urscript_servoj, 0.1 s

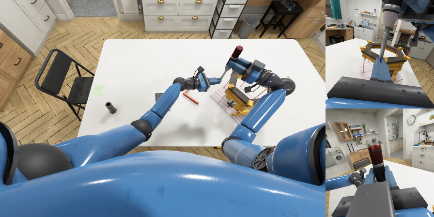R joints 40 16 105 91 -91 -59, 548 -320 378, 63 77 0, 77 -63 0, 29. L joints -35 29 64 80 -44 99, 549 -307 236, 18 -98 -10, -98 -18 0, 2. Torso joints 681. Base. Head 0 64. Camera 93 0 826, 44 0 -90, 0 -100 0
servoj([0.7021, 0.2844, 1.8250, 1.5813, -1.5844, -1.0313]) # right
rq_move(175) # right
servoj([-0.6190, 0.4980, 1.1109, 1.3881, -0.7752, 1.7285]) # left
rq_move(250) # left
set_torso([0.681])
set_base([0.000, 0.000, 0.0000])
set_head([0.0010, 1.1187])

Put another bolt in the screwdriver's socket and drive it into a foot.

servoj([0.7008, 0.2807, 1.8219, 1.5815, -1.5819, -1.0381]) # right
rq_move(255) # right
servoj([-0.6195, 0.4965, 1.1163, 1.3943, -0.7754, 1.7252]) # left
rq_move(255) # left
set_head([0.0038, 1.1187])
